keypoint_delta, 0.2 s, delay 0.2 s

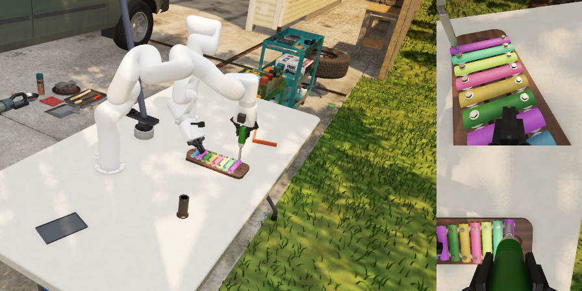R 217 824 1596, 6 99 12, 90 0 -43, 36. L 35 961 1642, 58 57 -59, -71 0 -71, 0. Camera 1010, 6 49 87, 99 -12 0

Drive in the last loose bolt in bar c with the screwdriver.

R502500504508500493490499502 L501504502495502497502502504
